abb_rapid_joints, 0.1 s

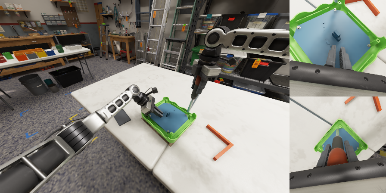R joints 117 51 -112 89 107 -90 125, 481 -293 229, 0 0 -100, -100 0 0, 35. L joints 56 -3 -53 51 84 -74 110, 490 -138 59, -19 -72 -67, -96 26 0, 11. Torso joints 356. Base. Head -6 38. Camera 126 -9 482, 78 -8 -62, -10 -99 0
T_ROB_R: MoveAbsJ [116.6,51.0,-111.8,88.9,106.5,-89.7,124.8], vmax, fine, tool0;
T_ROB_R: g_MoveTo 34.6;
T_ROB_L: MoveAbsJ [56.4,-3.2,-52.6,50.8,84.4,-73.8,110.3], vmax, fine, tool0;
T_ROB_L: g_MoveTo 11.3;
Set_torso [356.0];
Set_base [0.0,0.0,0.0];
Set_head [-5.9,38.0];

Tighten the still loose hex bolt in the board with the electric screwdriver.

T_ROB_R: MoveAbsJ [116.1,50.6,-112.5,89.6,106.4,-88.4,125.5], vmax, fine, tool0;
T_ROB_R: g_MoveTo 0.4;
T_ROB_L: MoveAbsJ [56.3,-3.3,-52.6,50.6,84.3,-73.8,110.0], vmax, fine, tool0;
Set_base [0.0,-0.1,0.0];
Set_head [-6.0,38.0];
